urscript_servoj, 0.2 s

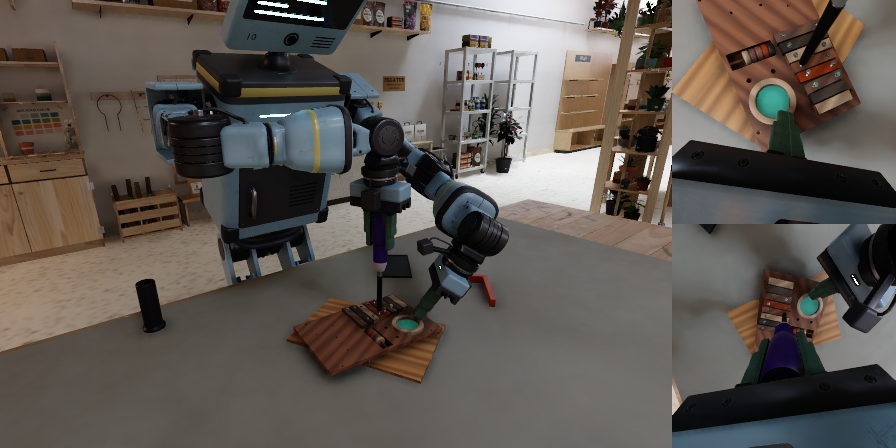R joints 106 10 -89 88 -93 89 -33, 471 15 198, -1 2 -100, 94 35 0, 34. L joints 78 12 -63 50 86 -89 -101, 533 72 44, -34 -41 -84, -76 64 -1, 0. Torso joints 456. Base. Camera 1022 -445 472, -80 51 -31, 55 83 -3
servoj([1.8477, 0.1815, -1.5553, 1.5330, -1.6314, 1.5473, -0.5793]) # right
rq_move(176) # right
servoj([1.3686, 0.2162, -1.0912, 0.8689, 1.5052, -1.5465, -1.7578]) # left
rq_move(255) # left
set_torso([0.456])
set_base([0.000, 0.000, 0.0000])

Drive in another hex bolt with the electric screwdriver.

servoj([1.8499, 0.1805, -1.5537, 1.5300, -1.6298, 1.5492, -0.5814]) # right
rq_move(208) # right
servoj([1.3632, 0.2105, -1.0990, 0.8546, 1.4961, -1.5411, -1.7612]) # left
